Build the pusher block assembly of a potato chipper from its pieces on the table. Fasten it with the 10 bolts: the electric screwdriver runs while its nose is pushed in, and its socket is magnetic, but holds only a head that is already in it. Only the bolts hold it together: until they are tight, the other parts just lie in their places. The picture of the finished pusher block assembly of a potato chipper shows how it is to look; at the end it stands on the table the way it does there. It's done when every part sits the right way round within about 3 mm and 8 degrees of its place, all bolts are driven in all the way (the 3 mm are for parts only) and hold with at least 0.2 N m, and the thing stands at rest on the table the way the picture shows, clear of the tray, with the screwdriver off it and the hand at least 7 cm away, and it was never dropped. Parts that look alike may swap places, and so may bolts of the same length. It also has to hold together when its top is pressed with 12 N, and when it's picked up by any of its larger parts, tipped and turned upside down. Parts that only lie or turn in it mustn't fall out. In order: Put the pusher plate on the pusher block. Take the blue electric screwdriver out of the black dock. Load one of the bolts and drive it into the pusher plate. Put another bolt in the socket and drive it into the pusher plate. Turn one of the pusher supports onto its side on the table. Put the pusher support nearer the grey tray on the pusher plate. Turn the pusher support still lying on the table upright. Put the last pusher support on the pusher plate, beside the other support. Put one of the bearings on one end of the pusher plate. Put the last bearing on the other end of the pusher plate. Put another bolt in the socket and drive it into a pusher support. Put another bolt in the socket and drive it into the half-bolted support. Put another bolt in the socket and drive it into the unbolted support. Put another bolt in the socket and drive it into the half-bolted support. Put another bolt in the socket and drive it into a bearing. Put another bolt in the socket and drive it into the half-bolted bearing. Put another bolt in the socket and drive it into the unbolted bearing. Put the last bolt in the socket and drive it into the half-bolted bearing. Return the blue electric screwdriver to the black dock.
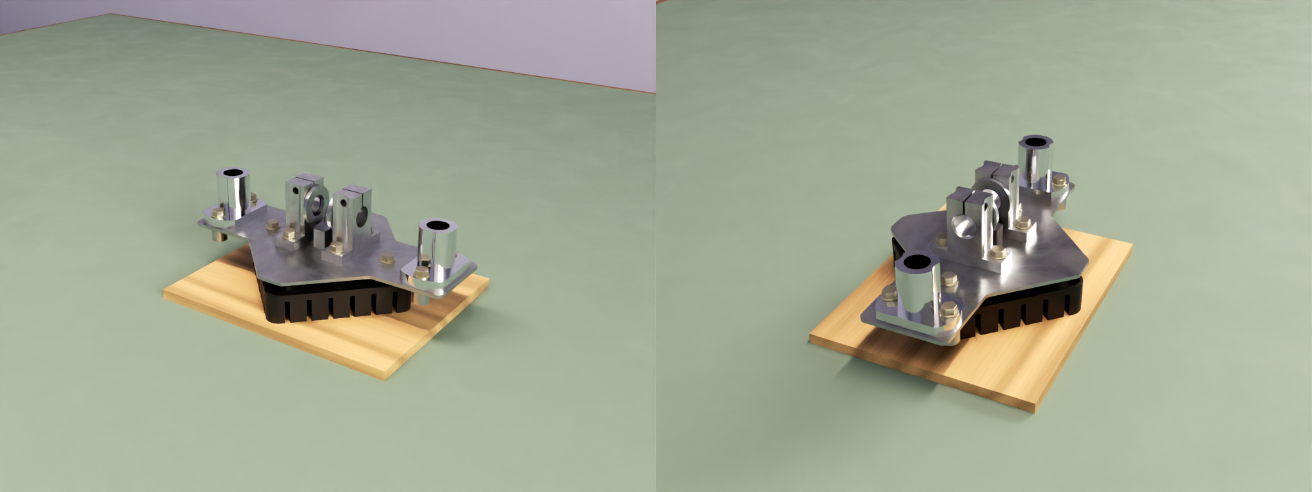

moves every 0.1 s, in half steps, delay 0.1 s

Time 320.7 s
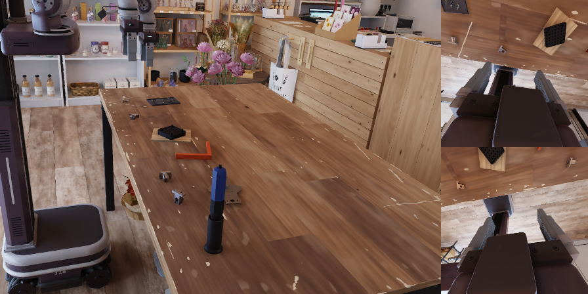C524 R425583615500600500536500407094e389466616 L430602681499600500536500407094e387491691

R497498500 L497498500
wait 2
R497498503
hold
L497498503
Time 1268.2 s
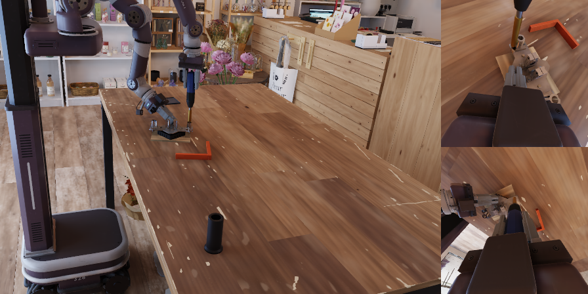C524 R479617652501600504599500484034e444501635 L462656658573557462454500411003e422555679

hold
R499502501
R500504500
R499508499
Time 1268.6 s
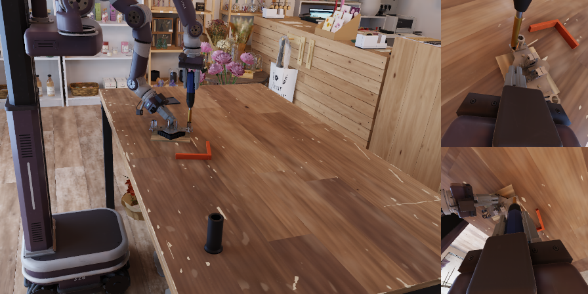C524 R479617652501600504599500484034e444501635 L462656658573557462454500411003e422555679

R499508499
R499508499
R497508500
hold
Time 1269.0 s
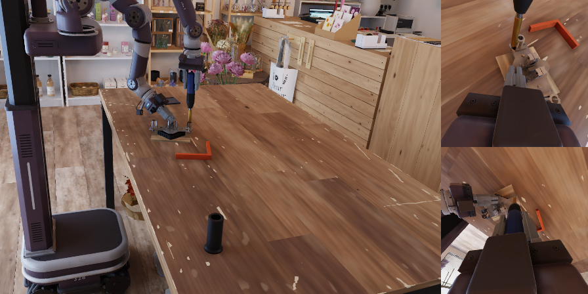C524 R479618652501600504599500484034e445502635 L462656658573557462454500411003e422555679

R497508500
hold
hold
hold
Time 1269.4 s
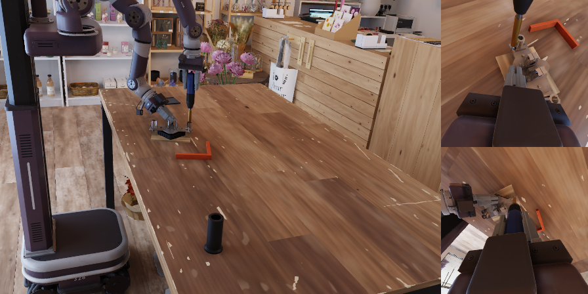C524 R479618652501600504599500484034e445502635 L462656658573557462454500411003e422555679

hold
R499508501
hold
hold
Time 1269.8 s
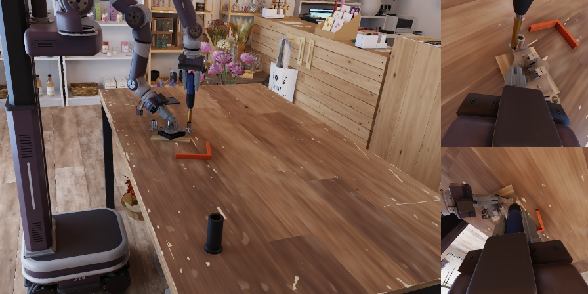C524 R479618652501600504599500484034e445502635 L462656658573557462454500411003e422555679

R497508500
hold
R497508500
hold
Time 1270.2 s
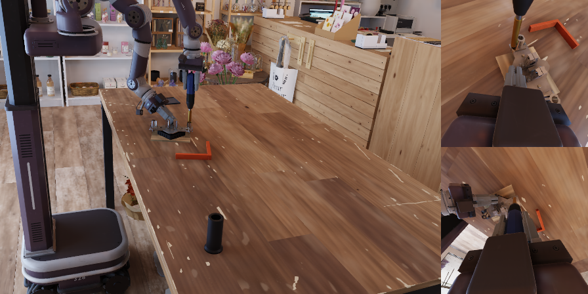C524 R479618652501600504599500484034e445502635 L462656658573557462454500411003e422555679

R499508499
R500510500
hold
hold
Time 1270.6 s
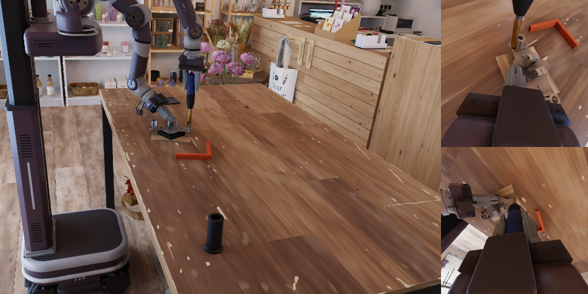C524 R479619652501600504599500484034e445502635 L462656658573557462454500411003e422555679

hold
R497508500
hold
hold
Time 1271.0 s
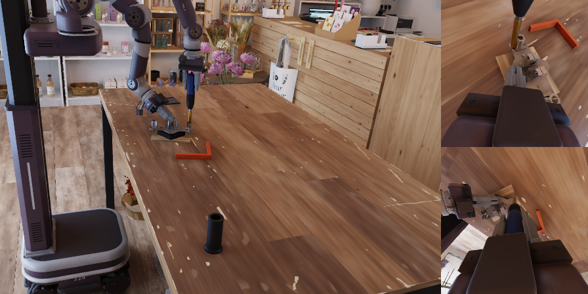C524 R479619652501600504599500484034e445502635 L462656658573557462454500411003e422555679

R499508501
hold
hold
R497508500
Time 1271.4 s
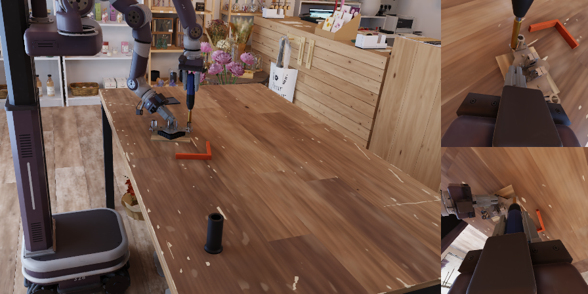C524 R479619652501600504599500484034e445503635 L462656658573557462454500411003e422555679

hold
hold
hold
hold
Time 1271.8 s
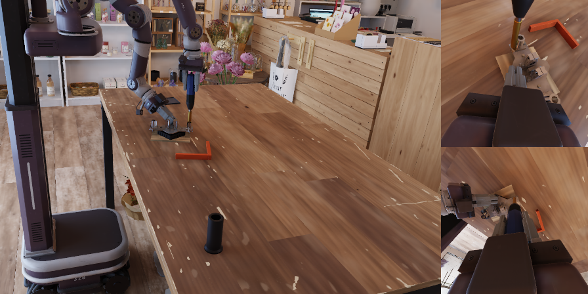C524 R479619652501600504599500484035e445503635 L462656658573557462454500411003e422555679

hold
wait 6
R497504500
R497498500
R499492501
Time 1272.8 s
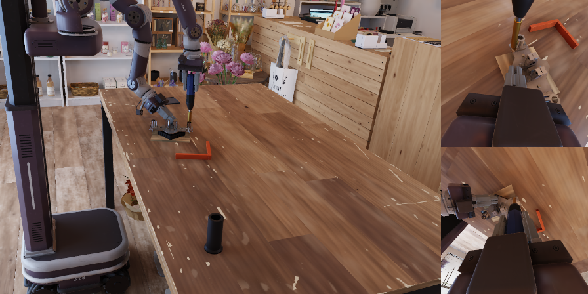C524 R479619652501600504599500484035e445502635 L462656658573557462454500411003e422555679

R499486501
R499484501
R501480501
R499486501
